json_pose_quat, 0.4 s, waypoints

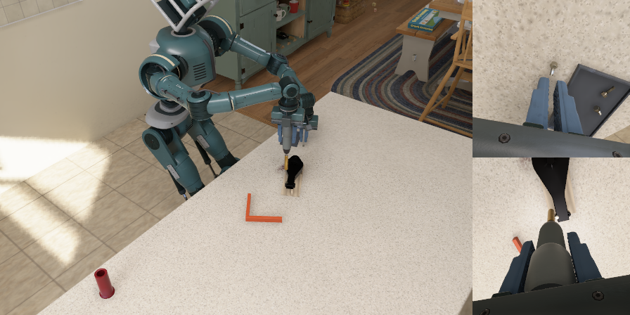R 574 -218 239, 0 -1 -100, 97 23 0, 38. L 538 89 29, -3 10 -99, -96 -28 0, 8. Base. Camera 1042 -1499 1199, -37 70 -61, 90 44 -4
{"right": {"position": [0.574, -0.218, 0.239], "rotation": [0.003, 0.622, 0.783, -0.003], "gripper": 0.038}, "left": {"position": [0.538, 0.089, 0.029], "rotation": [0.031, -0.799, 0.599, 0.045], "gripper": 0.008}, "base": [0.000, 0.000, 0.000]}

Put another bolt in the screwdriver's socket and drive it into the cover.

{"right": {"position": [0.573, -0.218, 0.240], "gripper": 0.028}, "left": {"position": [0.540, 0.085, 0.025], "rotation": [0.040, -0.806, 0.588, 0.052], "gripper": 0.009}}
